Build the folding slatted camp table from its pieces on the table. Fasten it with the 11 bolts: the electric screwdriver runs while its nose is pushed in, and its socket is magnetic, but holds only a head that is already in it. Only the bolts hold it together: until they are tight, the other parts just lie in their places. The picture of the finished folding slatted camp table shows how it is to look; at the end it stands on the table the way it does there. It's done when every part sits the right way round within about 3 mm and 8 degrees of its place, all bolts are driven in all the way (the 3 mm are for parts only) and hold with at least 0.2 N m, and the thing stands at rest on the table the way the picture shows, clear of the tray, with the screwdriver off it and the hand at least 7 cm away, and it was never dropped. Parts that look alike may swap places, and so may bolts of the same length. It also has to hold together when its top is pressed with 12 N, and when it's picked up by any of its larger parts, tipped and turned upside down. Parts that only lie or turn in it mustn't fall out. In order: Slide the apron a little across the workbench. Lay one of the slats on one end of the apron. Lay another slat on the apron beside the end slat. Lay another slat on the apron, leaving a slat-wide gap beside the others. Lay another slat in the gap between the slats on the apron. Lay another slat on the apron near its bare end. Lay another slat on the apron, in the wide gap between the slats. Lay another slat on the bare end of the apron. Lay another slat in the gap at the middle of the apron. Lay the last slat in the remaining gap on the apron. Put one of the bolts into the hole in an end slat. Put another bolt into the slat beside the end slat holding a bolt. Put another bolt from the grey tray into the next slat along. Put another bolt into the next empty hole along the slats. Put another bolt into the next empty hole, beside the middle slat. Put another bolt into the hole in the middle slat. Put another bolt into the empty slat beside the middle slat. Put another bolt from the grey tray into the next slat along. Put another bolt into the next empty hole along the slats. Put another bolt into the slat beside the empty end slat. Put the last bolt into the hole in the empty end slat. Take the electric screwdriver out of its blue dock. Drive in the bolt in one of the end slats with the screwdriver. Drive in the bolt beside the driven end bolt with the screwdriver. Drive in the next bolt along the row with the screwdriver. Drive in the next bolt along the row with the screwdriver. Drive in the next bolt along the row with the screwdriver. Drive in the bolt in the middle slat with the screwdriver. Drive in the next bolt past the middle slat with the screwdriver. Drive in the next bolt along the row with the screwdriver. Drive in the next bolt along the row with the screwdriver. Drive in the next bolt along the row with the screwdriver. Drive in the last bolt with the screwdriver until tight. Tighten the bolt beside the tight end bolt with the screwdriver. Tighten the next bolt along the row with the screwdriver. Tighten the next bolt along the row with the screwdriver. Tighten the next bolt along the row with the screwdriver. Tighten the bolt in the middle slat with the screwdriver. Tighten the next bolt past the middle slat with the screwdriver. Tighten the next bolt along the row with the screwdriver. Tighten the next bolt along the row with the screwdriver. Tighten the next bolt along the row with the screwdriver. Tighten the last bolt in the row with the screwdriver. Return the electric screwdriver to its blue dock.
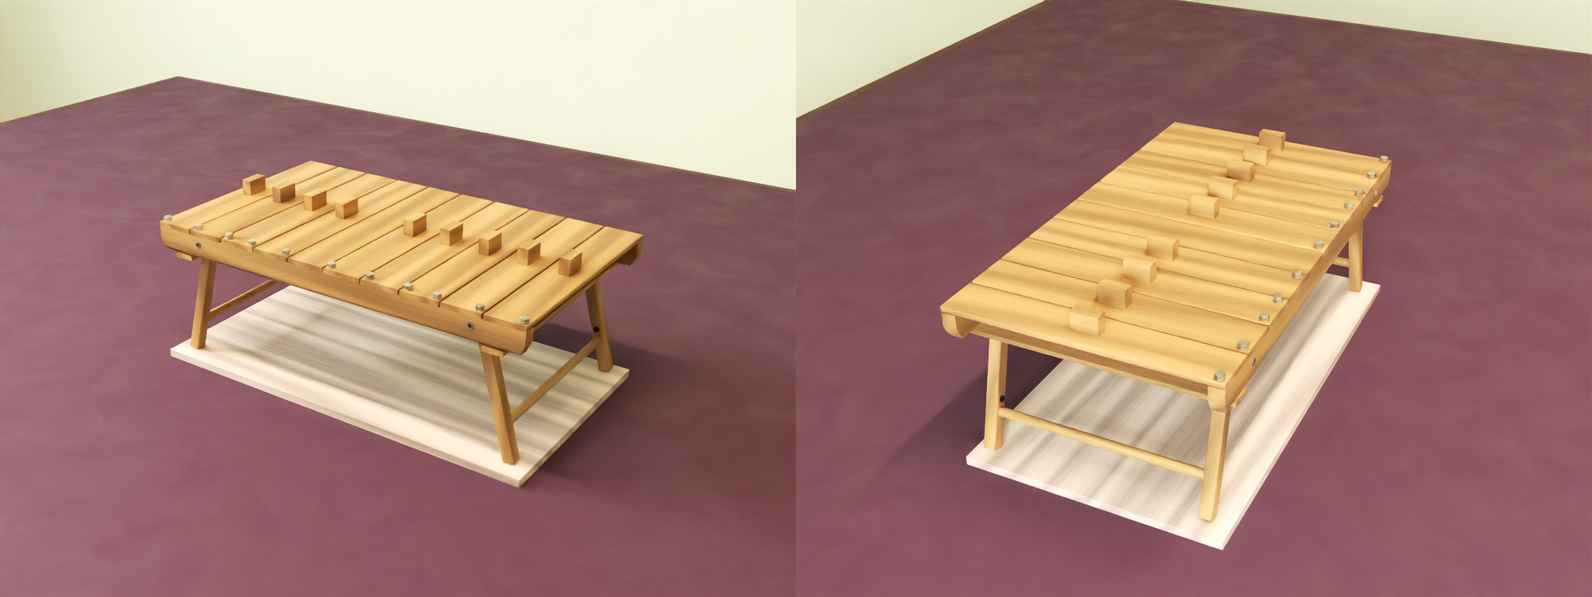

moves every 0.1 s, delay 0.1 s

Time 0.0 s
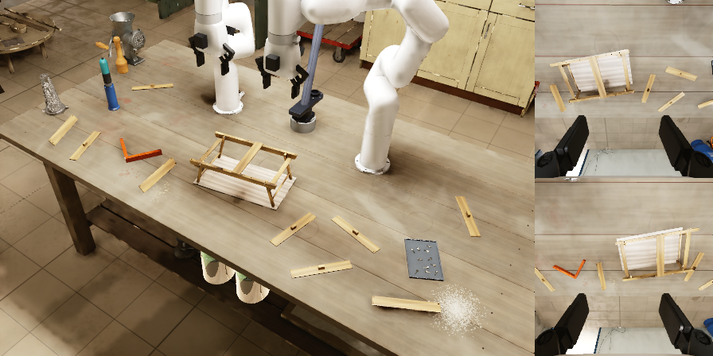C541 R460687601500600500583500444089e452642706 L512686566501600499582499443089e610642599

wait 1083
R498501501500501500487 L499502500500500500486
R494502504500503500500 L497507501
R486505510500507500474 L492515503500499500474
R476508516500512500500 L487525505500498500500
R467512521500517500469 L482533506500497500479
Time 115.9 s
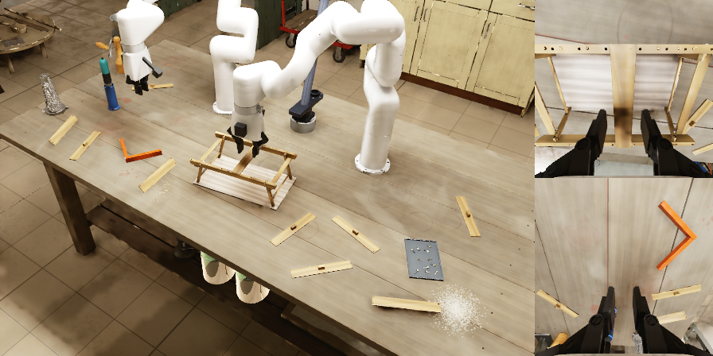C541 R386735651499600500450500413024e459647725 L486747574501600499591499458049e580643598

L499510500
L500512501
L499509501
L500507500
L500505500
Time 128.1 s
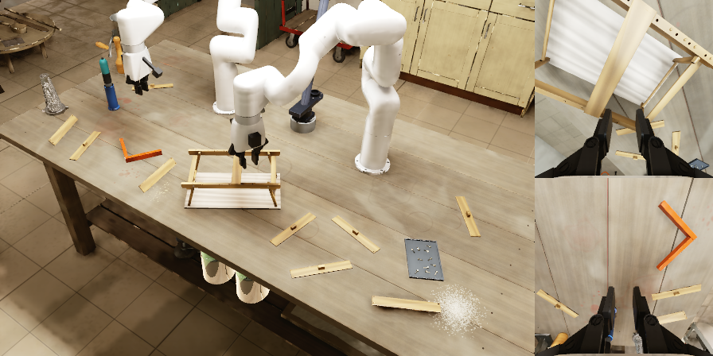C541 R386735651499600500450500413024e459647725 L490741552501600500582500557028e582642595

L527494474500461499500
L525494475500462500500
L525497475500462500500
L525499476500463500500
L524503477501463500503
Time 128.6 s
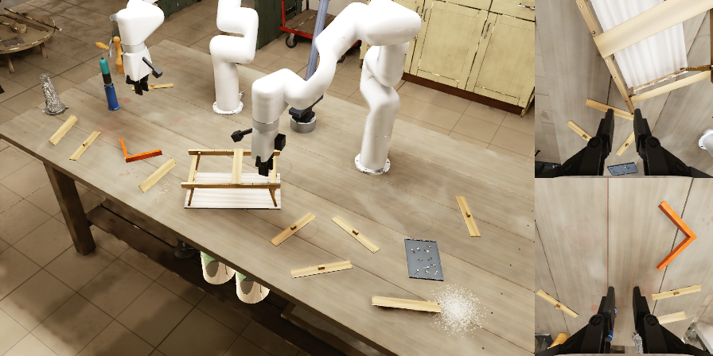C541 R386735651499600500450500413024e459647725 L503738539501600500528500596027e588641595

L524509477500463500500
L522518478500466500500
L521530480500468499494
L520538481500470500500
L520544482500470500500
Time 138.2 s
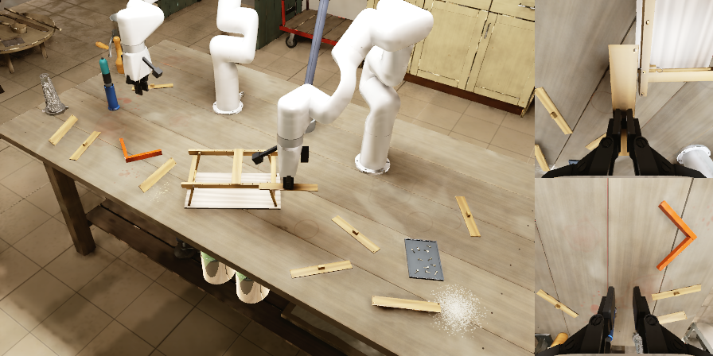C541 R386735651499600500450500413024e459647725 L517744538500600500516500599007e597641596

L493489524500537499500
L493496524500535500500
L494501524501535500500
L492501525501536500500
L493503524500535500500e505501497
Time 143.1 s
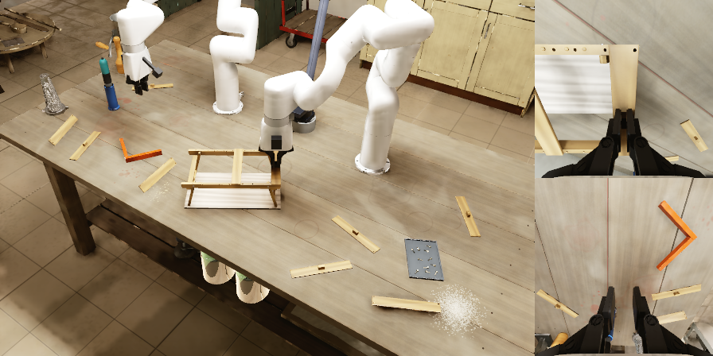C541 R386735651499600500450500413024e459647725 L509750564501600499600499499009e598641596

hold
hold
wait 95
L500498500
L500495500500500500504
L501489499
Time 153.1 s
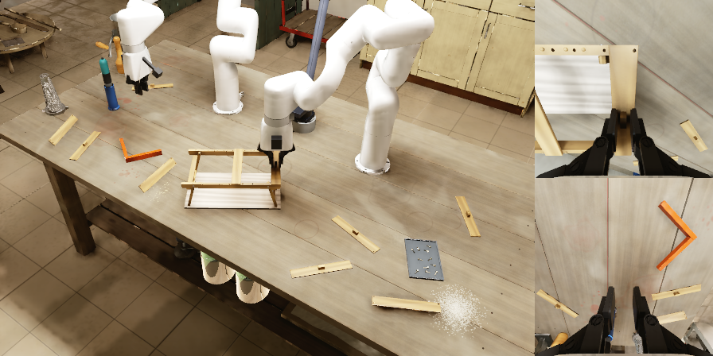C541 R386735651499600500450500413024e459647725 L509749564501600500600499499017e599641596

L505486496500499500503
L512486490500497500500
L521490483500494500500
L531495475500491500500
L538500470500489500500
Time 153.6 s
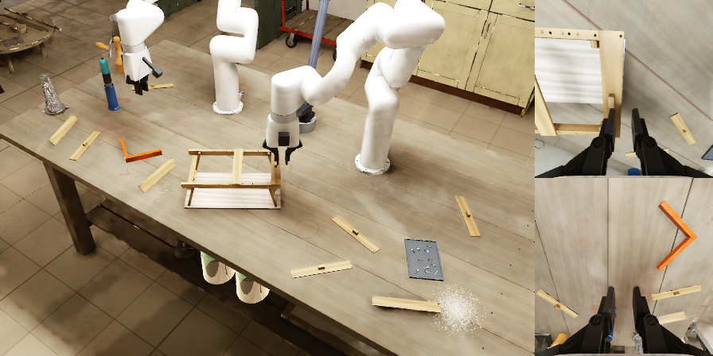C541 R386735651499600500450500413024e459647725 L517744557501600499600500507021e608641596

L542505467500487499500
L542507467500487499503e520504502
L542510467500486500500
L543512466500485500500
L541514468500486499500
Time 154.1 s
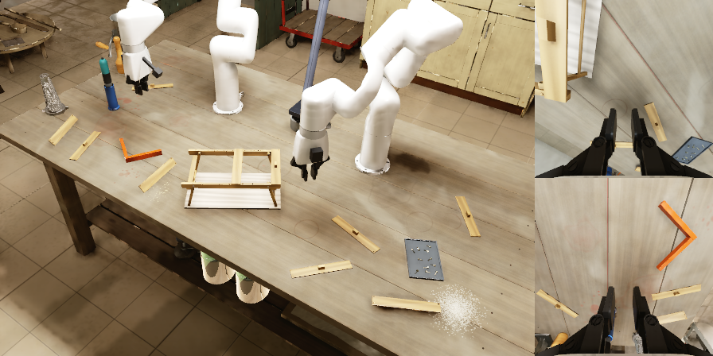C541 R386735651499600500450500413024e459647725 L538748541501600500595499530025e617643598

L540516467500486500500
L541521468500487500500
L541523469499487500500
L539524470499487499500
L536525472499488499500
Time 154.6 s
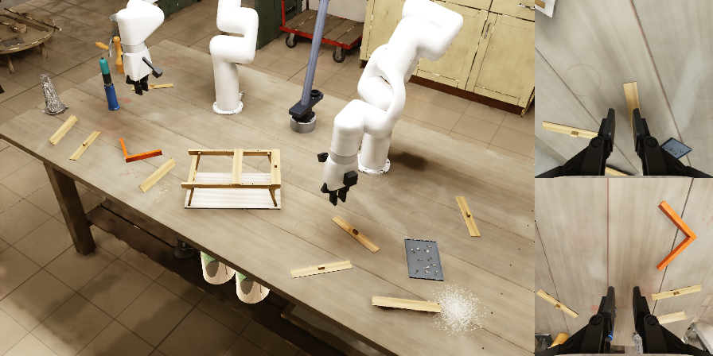C541 R386735651499600500450500413024e460647725 L559758525501600500585499552024e612642597

L531526475500490500500
L525525480499492500500
L515520486499495500500
L507516493
L502511496499499500500
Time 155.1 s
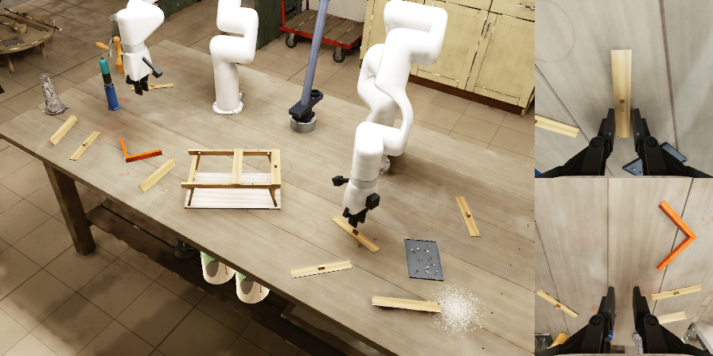C541 R386735651499600500450500413024e460647725 L570769516501600501579499562024e598641591

L501508499
hold
hold
hold
hold
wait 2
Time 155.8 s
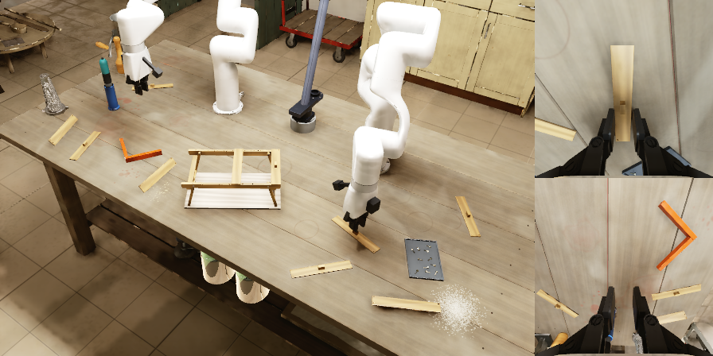C541 R386735651499600500450500413024e459647725 L570771516501600500578499562024e595641590

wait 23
L500500500500500500503
L500504500500500500503
L499510500500500500497
L499513500
L499512499500500500494
L501509498
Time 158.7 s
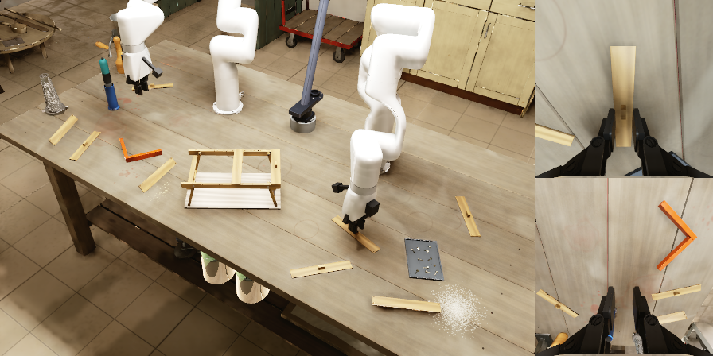C541 R386735651499600500450500413024e460647725 L570775516501600501578499562020e588642587

L500507500
L500505500
hold
L500501500
L500500500500500500480
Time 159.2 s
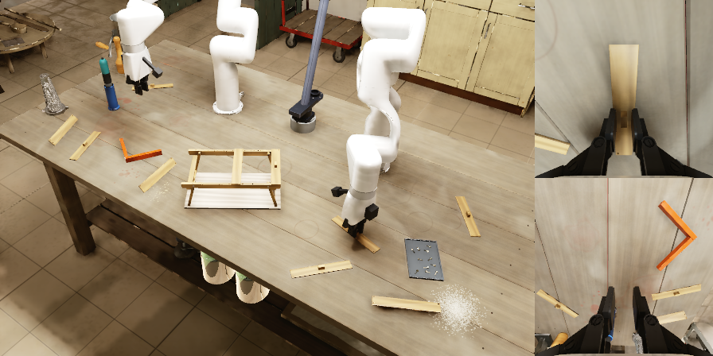C541 R386735651499600500450500413024e460647725 L570778515501600500578499562020e585643586

hold
hold
hold
hold
hold
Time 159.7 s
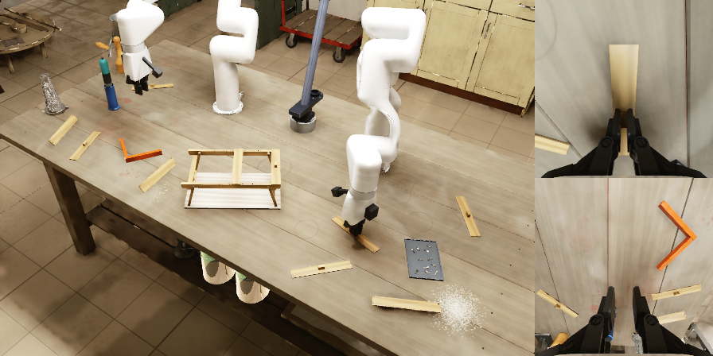C541 R386735651499600500450500413024e459647725 L570778515501600501578499562007e585643586

hold
hold
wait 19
L500499500
L500497500
L499492500500499500500
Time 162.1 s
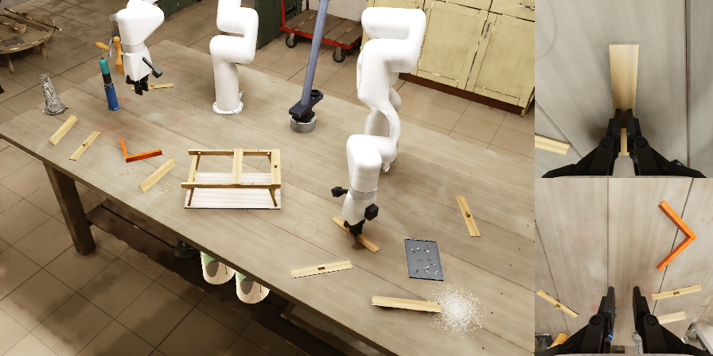C541 R386735651499600500450500413024e459647725 L570777515501600500578499562007e585643586

L497487501500498500500
L493481504500493500500
L486475510501487500500
L479470515501479500500
L472466520500472500500
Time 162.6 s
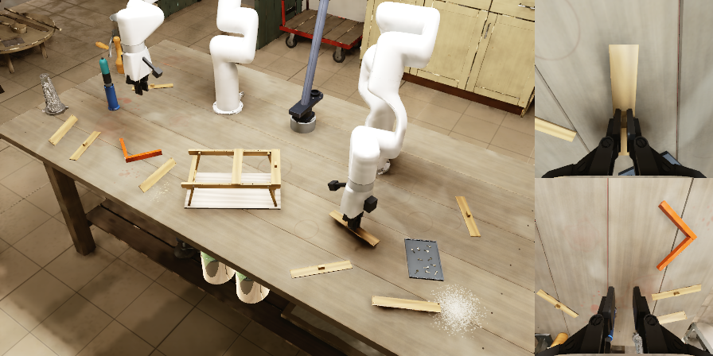C541 R386735651499600500450500413024e459647725 L566769518501600501569499572007e602641592

L469465522500468500500
L465463524501466500500
L464464525501465500500e517503512
L464464525501465500500
L465468525501466500500
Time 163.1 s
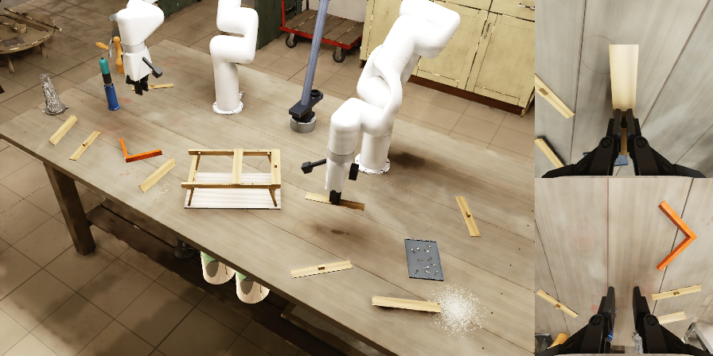C541 R386735651499600500450500413024e459647725 L549751529501600500518500598007e615643600

L464473525501465500500
L462480526501463500500
L462488526501462500500
L463496527501463500500
L462500527501462500500
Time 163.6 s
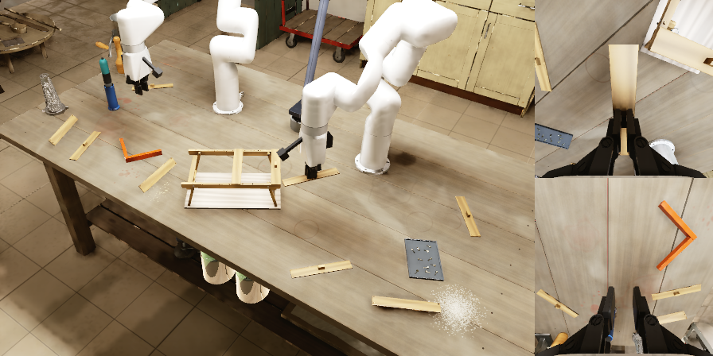C541 R386735651499600500450500413024e460647725 L531740542501600501455500589007e610642602

L463502526500462501500
L463503526500462501500
L464502525500462501500
L464502525501462500500
L468504522500465500500
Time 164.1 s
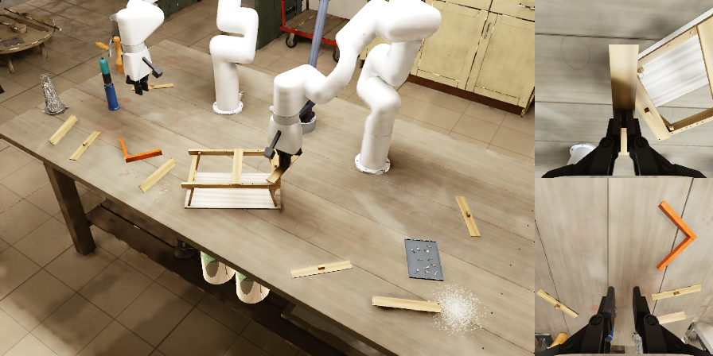C541 R386735651499600500450500413024e460647725 L512741555500600501409500542007e599641601

L472508520500470500500
L481510513500479501500
L488511508500487501500
L495511503500493500500
L498509501
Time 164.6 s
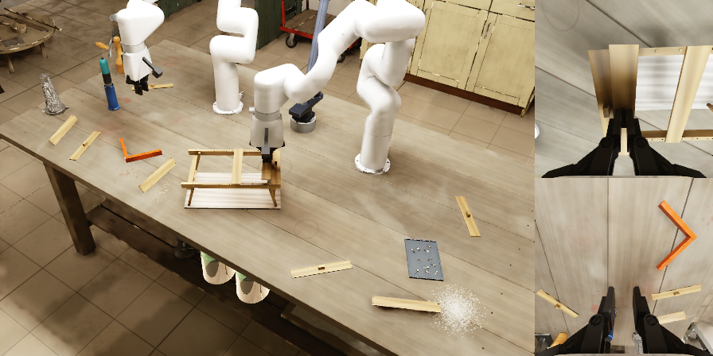C541 R386735651499600500450500413024e460647725 L501745562500600500400500502007e591641599

L500505501
hold
hold
hold
hold
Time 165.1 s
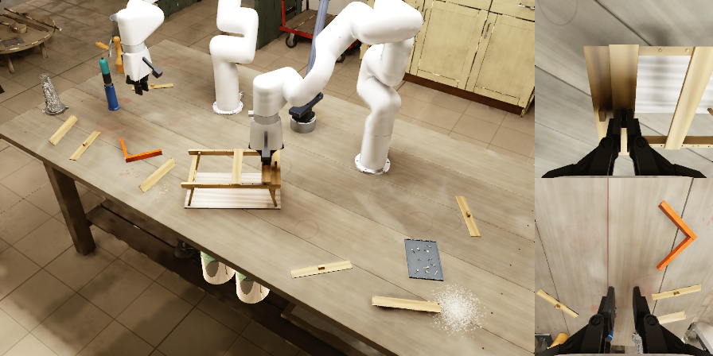C541 R386735651499600500450500413024e459647725 L501747563500600501400500501007e591641599

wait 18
L500501500
L499502501499500501500
L500504501
L500505502
L500504500
L500503500
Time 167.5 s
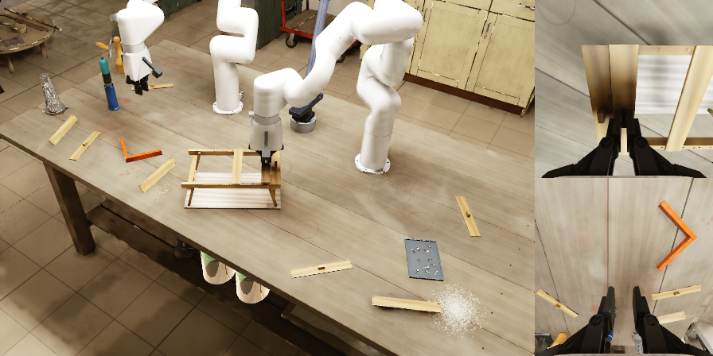C541 R386735651499600500450500413024e459647725 L501749563499600500400499501007e590641599

L500502500
L500503500
hold
L500501500500500500515
L500501500499500500510
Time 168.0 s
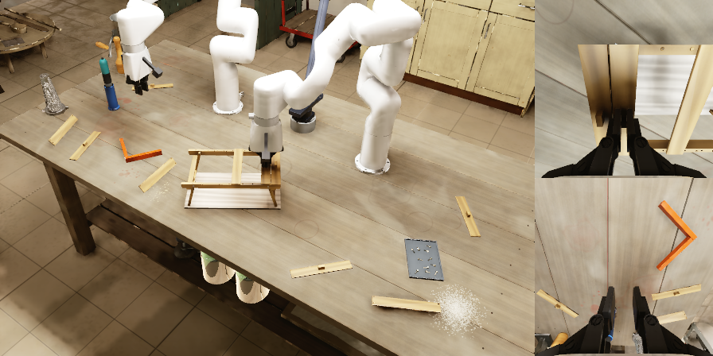C541 R386735651499600500450500413024e459647725 L501750563499600500400499501007e590641598

hold
hold
hold
hold
hold
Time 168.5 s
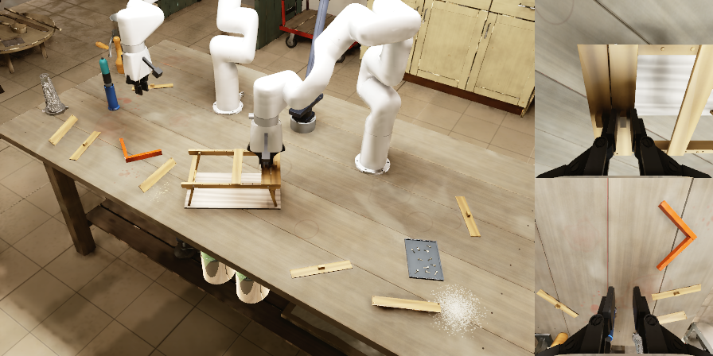C541 R386735651499600500450500413024e459647725 L501750563499600499400499501017e590641599

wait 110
L500499500
L500497500
L500494500500500500504
L501490498500501500500
L503487493500503500500
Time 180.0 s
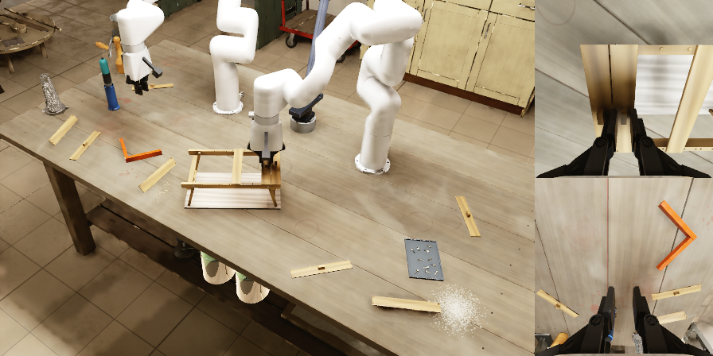C541 R386735651499600500450500413024e459647725 L501748563499600499400499502019e591641599

L507486483500506500500
L513489474501511500500
L518495463501516499500
L522499455500519500500
L524503450500521500500
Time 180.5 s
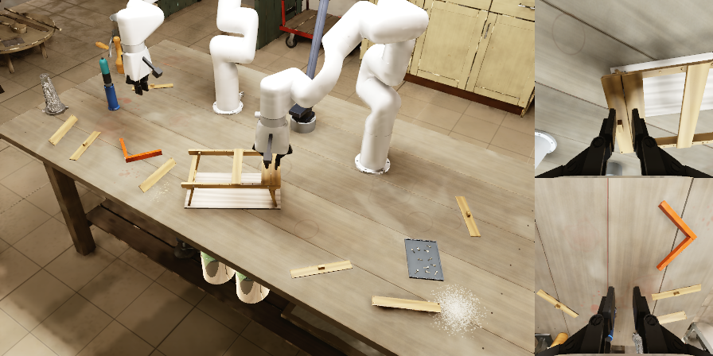C541 R386735651499600500450500413024e460647725 L508743548499600500403499523021e593641598

L524505451500521500505
L524507450500522499500
L524509450499522500503
L524512451499523500500
L524514451500523500500
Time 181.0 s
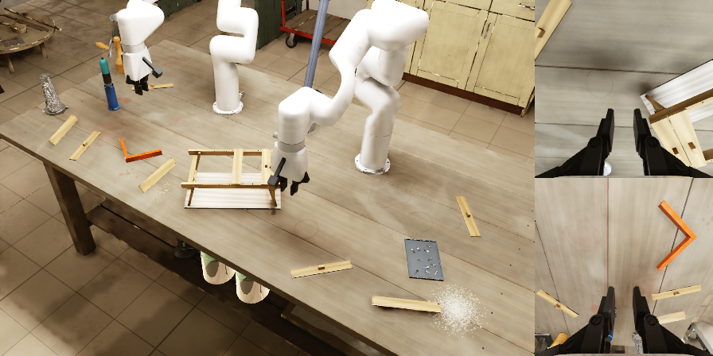C541 R386735651499600500450500413024e460647725 L521747523500600500419499559024e588642592

L523515453500523500500
L523517452500523500500
L522519454499523500500
L521521453499523500500e477512475
L522522455500523500500
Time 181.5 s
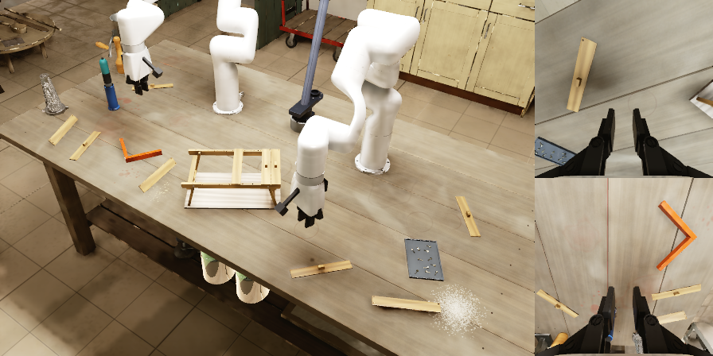C541 R386735651499600500450500413024e460647725 L532756499500600501449499586024e578646581

L521523457500523500500
L518524463499520500500
L513523471499516500500
L508520482499511500500
L505516490500505500500
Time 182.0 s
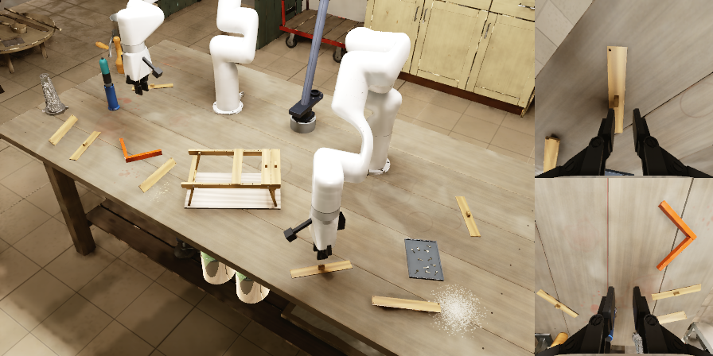C541 R386735651499600500450500413024e460647725 L541768482501600501478499598024e572654568

L501511496
L500506499
L501502499499500500500
L500501500
hold
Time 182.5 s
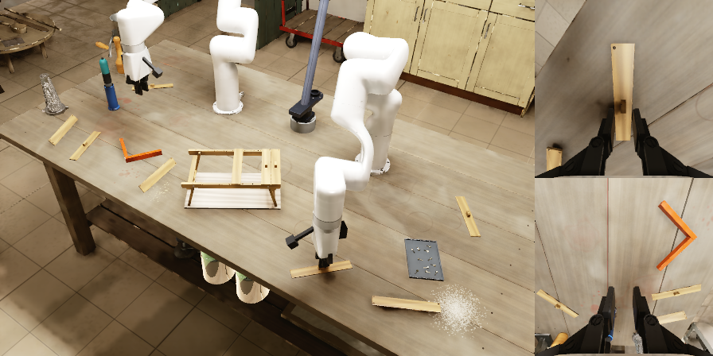C541 R386735651499600500450500413024e460647725 L541771481501600501480499598024e571655566

hold
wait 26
L500501500500500500503
L500506500500500500503
L500512500500500500497
L500513500
